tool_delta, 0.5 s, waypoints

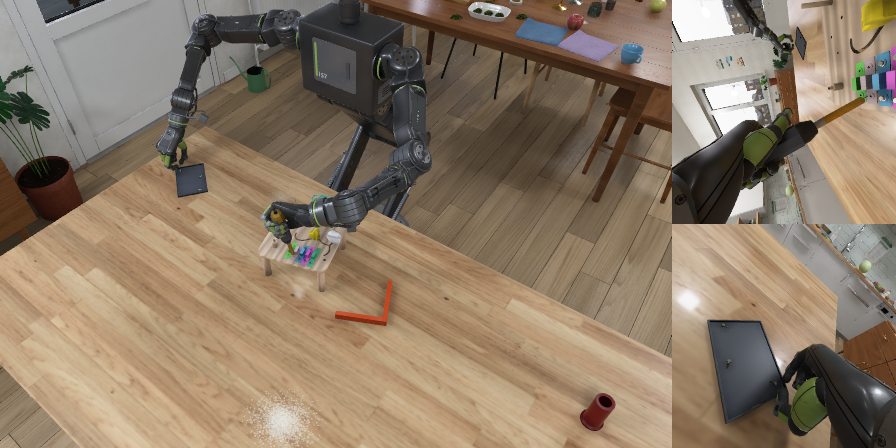R -549 1114 1376, 3 100 0, -54 2 -84, 1, tips 17 36 107, 18 59 108, 6 43 74, -10 40 66, -21 39 59. L -182 899 828, -71 50 -49, 60 8 -79, 0, tips 65 -96 79, 21 -31 73, 5 -28 61, -11 -28 56, -27 -35 65. Base. Camera 1890, -1 71 70, 100 2 0

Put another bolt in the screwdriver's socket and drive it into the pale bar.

R500500504498496497500t500500500i499500500m501500500r500500500l500500500 L499500500500500500500t498500501i500499496m500499498r500499497l500499498 B500500500
